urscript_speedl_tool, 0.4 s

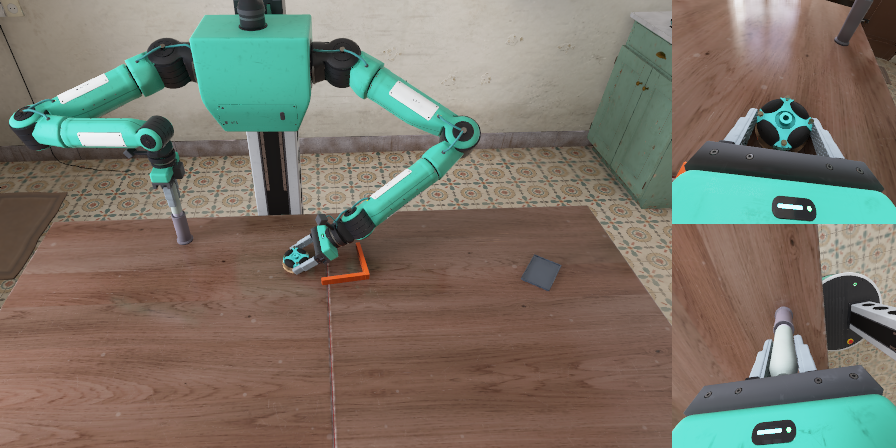R -459 832 1077, 0 100 0, 1 0 100, 30. L -117 972 975, -84 53 -14, -16 0 99, 77. Base. Camera 989, 0 65 76, 100 0 0

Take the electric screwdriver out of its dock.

speedl(in_tool([0.000, 0.000, 0.000, 0.00, 0.00, 0.00]), a=5) # right
rq_move(208) # right
speedl(in_tool([0.000, 0.000, 0.000, 0.00, 0.00, 0.00]), a=5) # left
rq_move(112) # left
set_base([0.000, 0.000, 0.000])
